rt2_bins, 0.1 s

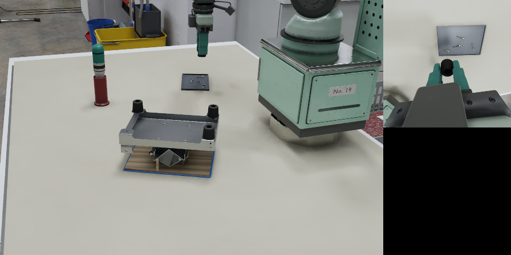R 176 -388 136, 0 -1 -100, -16 -99 1, 25. Camera 674 1009 591, -28 -85 -45, -95 31 2

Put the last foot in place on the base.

0 143 136 131 127 129 126 254
